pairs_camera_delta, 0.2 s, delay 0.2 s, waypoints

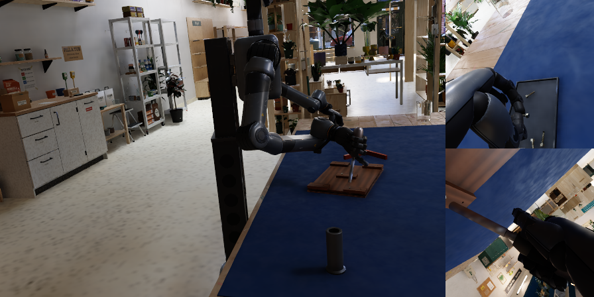R 481 9 1391, 1 27 -96, 97 24 7, 0, tips 66 96 78, 24 34 79, 6 29 68, -12 25 63. L 630 -102 2242, 9 97 22, -87 18 -45, 0, tips 17 -41 107, 24 -51 109, 6 -44 68, -13 -42 60. Base. Camera 576, -11 -96 -25

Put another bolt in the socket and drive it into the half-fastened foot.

R: position x=+17 y=-51 z=+35 rotation rx=+2.9 ry=-7.7 rz=-3.5 thumb thumb_x=+1 thumb_y=-1 thumb_z=+1 index index_x=+0 index_y=+0 index_z=-8 middle middle_x=+0 middle_y=+3 middle_z=-8 ring ring_x=+0 ring_y=+3 ring_z=-7 | L: position x=-13 y=-17 z=-81 rotation rx=-11.1 ry=+3.7 rz=+5.9 thumb thumb_x=+1 thumb_y=-2 thumb_z=-1 index index_x=+0 index_y=+3 index_z=-2 middle middle_x=+0 middle_y=+0 middle_z=+0 ring ring_x=+0 ring_y=+0 ring_z=+0 | base forward=+0 left=+0 turn_left=+0.0
